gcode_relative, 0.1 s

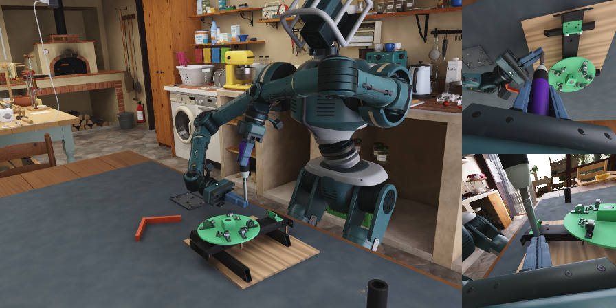R 362 -70 94, -25 95 -19, 97 26 0, 2. L 365 -63 238, 31 -15 -94, 46 89 0, 29. Base. Camera 1094 800 584, -60 -75 -28, -77 63 -5

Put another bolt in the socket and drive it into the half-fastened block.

T1 G91 G1 X0.0 Y0.0 Z0.0 A0.0 B0.0 C0.0 S16.6
T2 G91 G1 X0.0 Y0.0 Z0.0 A0.0 B0.0 C0.0 S0.0
